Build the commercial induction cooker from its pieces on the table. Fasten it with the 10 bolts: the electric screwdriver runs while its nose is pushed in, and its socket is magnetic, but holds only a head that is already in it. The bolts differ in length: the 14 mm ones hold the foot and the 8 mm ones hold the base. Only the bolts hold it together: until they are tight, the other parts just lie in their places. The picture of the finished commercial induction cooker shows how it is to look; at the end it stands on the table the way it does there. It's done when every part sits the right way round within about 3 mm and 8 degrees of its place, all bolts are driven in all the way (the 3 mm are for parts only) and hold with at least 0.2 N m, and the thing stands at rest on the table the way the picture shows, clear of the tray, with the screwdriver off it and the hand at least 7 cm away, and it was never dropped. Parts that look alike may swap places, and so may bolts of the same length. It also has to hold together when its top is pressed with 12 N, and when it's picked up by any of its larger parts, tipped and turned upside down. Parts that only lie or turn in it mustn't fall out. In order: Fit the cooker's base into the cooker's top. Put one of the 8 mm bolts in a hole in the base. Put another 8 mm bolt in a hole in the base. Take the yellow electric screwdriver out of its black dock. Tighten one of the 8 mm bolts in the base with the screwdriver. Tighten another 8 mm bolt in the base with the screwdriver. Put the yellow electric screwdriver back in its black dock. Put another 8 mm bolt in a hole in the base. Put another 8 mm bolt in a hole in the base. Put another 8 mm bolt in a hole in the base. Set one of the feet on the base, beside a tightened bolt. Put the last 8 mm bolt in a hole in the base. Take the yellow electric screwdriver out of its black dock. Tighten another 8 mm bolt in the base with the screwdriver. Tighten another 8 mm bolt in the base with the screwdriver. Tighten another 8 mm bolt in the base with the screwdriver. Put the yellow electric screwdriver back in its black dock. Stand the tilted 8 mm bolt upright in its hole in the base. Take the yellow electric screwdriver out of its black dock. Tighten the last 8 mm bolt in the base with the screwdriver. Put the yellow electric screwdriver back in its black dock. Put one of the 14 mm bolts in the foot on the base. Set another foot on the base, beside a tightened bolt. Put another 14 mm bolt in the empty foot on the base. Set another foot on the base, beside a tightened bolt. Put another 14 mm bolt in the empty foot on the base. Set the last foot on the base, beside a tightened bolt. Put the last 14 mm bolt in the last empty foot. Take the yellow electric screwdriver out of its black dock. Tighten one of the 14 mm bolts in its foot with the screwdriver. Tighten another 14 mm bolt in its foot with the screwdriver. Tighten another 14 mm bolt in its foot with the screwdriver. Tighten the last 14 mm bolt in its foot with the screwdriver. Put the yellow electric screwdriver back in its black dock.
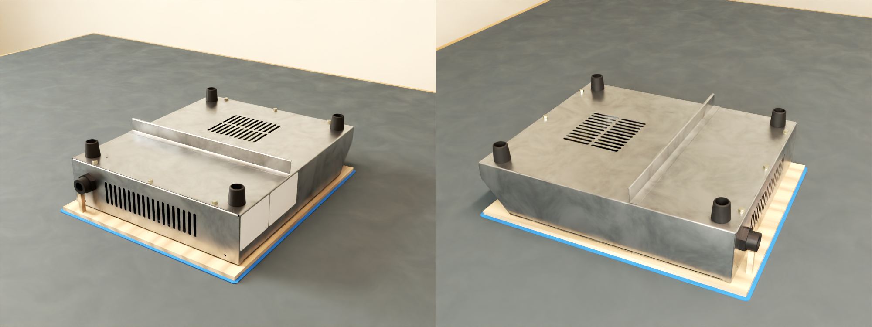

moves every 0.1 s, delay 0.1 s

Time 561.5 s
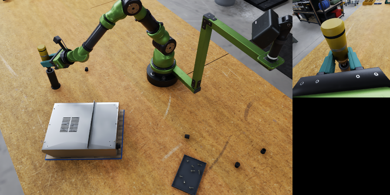C549 R383701487413541528531500595036e489625483

R500469500
R500469500
R500470499
R500474496
R500479491500499500500
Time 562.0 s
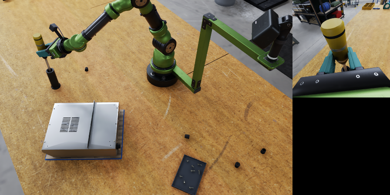C549 R383687487413541529531500595036e496621487

R500486483500498500500
R500492475500496500500
R502495464500495500500
R503496455500494499500
R504498449500494499500
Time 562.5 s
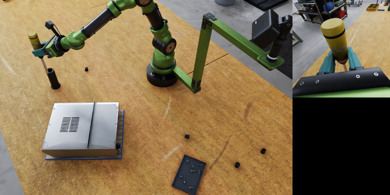C549 R383680473412542523525500597036e498621486

R505499446500493499500
R507500445500492500500
R508501446500492500500
R509502445501493500500
R510503446500493500500
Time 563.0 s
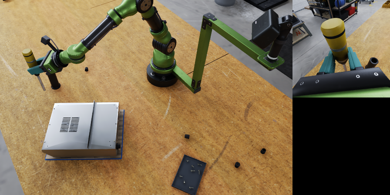C549 R387680447411543512513499599036e497623479

R511505446500493500500
R510505447500493501500
R510505447500493501500e494513482
R510505448500493501500
R509506452500494501500
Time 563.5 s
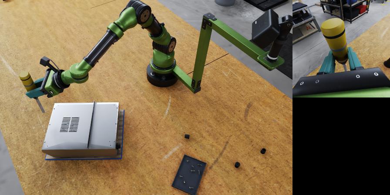C549 R392683418410543501501499600036e495629469

R509507456499495502500
R507507465499496502500
R506507474499497501500
R503505486500498500500
R501504493
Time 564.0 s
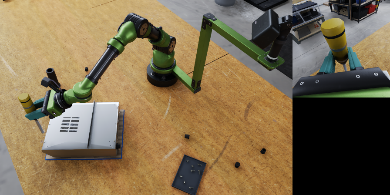C549 R397687397409541493493500600036e493637459

hold
hold
hold
hold
hold
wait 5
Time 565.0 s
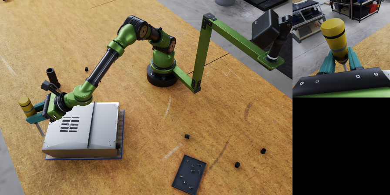C549 R397688395409541493492499600036e493638458

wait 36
R501499496
R501500491
R501503490
R500506495
R500507498
R500508499
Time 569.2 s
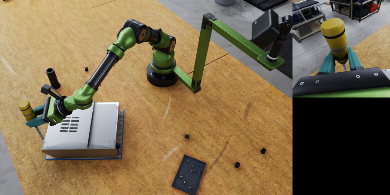C549 R397690392409541493492499600036e492640456

R500508499
R500506500
R501504500
R501502500
R501501500
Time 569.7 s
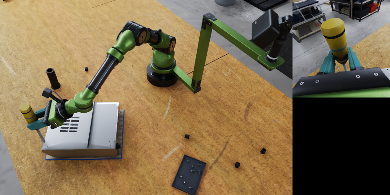C549 R397694392409541493492499600036e492642455

R501502501
R501503500
R501505500
R501506500
R501506500
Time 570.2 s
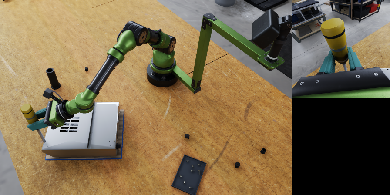C549 R397694392409541493492499600036e492642454

R501506500
hold
R500505500
hold
hold
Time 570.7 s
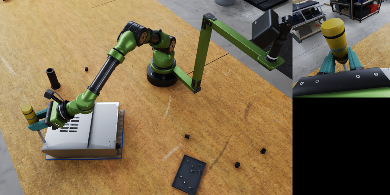C549 R398695392409540492492499600036e492642454

hold
hold
hold
hold
hold
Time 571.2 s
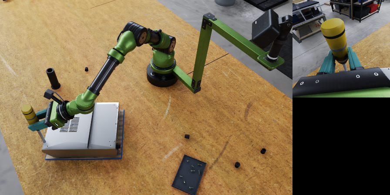C549 R398695392409540492492500600036e492642454

hold
R500505500
hold
hold
hold
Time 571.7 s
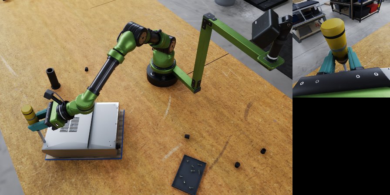C549 R398696392409540493492499600036e492642454

hold
hold
R501505500
hold
hold
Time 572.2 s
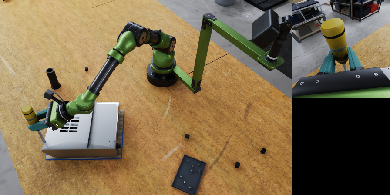C549 R398696392409540493492499600036e492642454

hold
hold
hold
R501505499
hold
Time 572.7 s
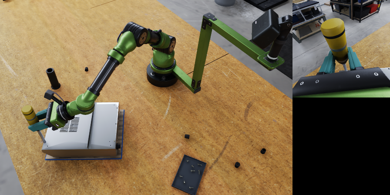C549 R398696392409540493492499600036e492642454

hold
R500505500
hold
hold
hold
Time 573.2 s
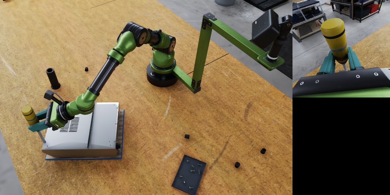C549 R397696392409540492491499600036e492642454

hold
hold
hold
hold
hold
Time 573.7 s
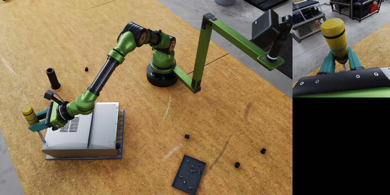C549 R398696392409540493492499600036e492642454

hold
hold
hold
hold
hold
